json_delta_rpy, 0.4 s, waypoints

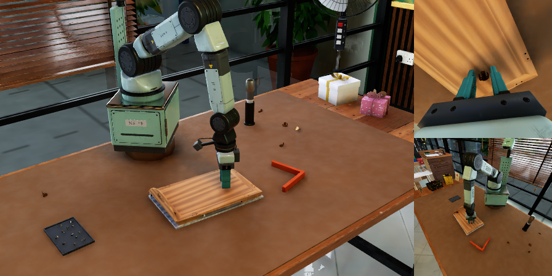R 326 -258 37, 0 0 -100, -23 97 0, 34. Camera 485 -1601 875, -14 88 -45, 99 15 -2

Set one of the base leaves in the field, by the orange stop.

{"arm": {"position": {"x": -0.1, "y": 0.1, "z": 0.0}, "grip": 0.00}}
